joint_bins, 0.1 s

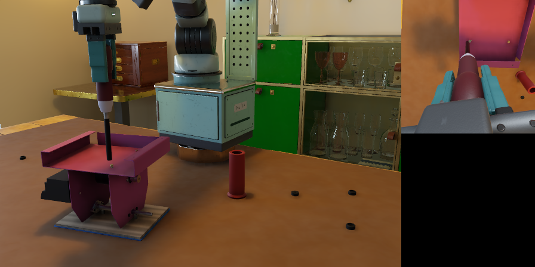R joints -24 39 -10 74 6 68 75, 542 146 331, 0 0 -100, -88 -48 0, 37. Camera 1062 734 417, -79 -56 -26, -57 82 -2

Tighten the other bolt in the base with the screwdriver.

128 127 128 130 128 126 128 73
